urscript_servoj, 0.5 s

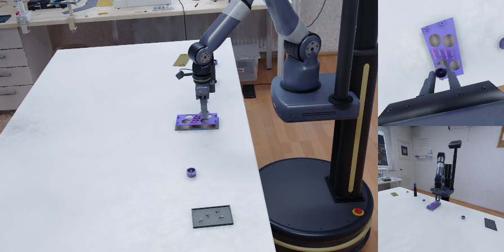R joints -26 38 91 1 51 29, 457 198 72, 0 1 -100, -5 -100 -1, 30. Torso joints 430. Base. Camera 444 1707 900, 4 -86 -51, -100 0 -8
servoj([-0.4587, 0.6624, 1.5898, 0.0091, 0.8862, 0.4984])
rq_move(185)
set_torso([0.430])
set_base([0.000, 0.000, 0.0000])

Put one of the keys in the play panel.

servoj([-0.4518, 0.6785, 1.6001, -0.0038, 0.8617, 0.5034])
rq_move(255)
set_base([0.000, 0.000, -0.0001])
